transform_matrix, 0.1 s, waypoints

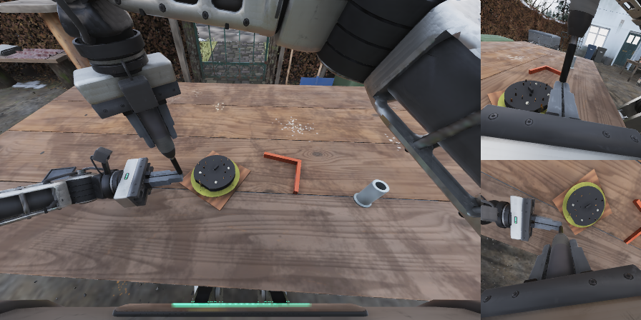R 345 150 252, 0 -2 -100, 58 -81 2, 31. L 343 158 118, 17 -98 -3, -99 -17 0, 1. Base. Head 0 50. Camera 117 0 452, 64 0 -77, 0 -100 0
right matrix: 0.815 0.579 0.001 0.345 0.579 -0.815 -0.019 0.150 -0.010 0.016 -1.000 0.252; gripper: 0.031
left matrix: 0.008 -0.985 0.171 0.343 -0.029 -0.171 -0.985 0.158 1.000 0.003 -0.030 0.118; gripper: 0.001
base: 0.000 0.000 0.000
head: 0.000 0.874

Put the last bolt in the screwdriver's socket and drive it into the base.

right matrix: 0.814 0.581 -0.001 0.344 0.581 -0.814 0.004 0.151 0.002 -0.004 -1.000 0.247; gripper: 0.021
left matrix: -0.005 -0.986 0.166 0.344 0.012 -0.166 -0.986 0.155 1.000 -0.003 0.013 0.111; gripper: 0.003
base: 0.000 0.000 -0.001
head: -0.004 0.857
